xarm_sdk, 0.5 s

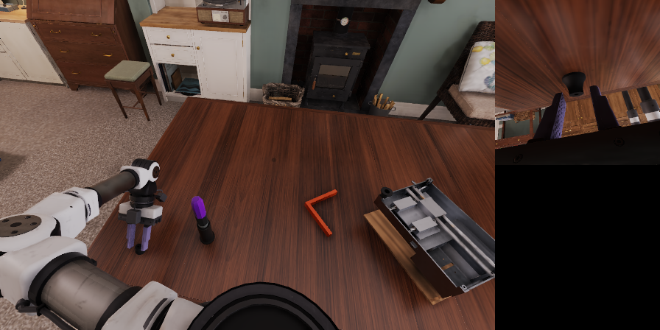R 469 383 32, -71 1 -70, -1 -100 0, 34. Base. Head 10 48. Camera 248 13 700, 66 11 -74, 17 -99 0
arm.set_servo_cartesian([469.4, 383.3, 32.4, 179.9, 45.2, -0.6])
arm.set_gripper_position(264)
base.move(0.0, 0.0, 0.0)
head.move(9.7, 48.1)

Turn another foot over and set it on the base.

arm.set_servo_cartesian([468.8, 383.3, 31.6, 179.9, 45.1, -0.7])
arm.set_gripper_position(71)
base.move(-0.1, -0.1, 0.0)
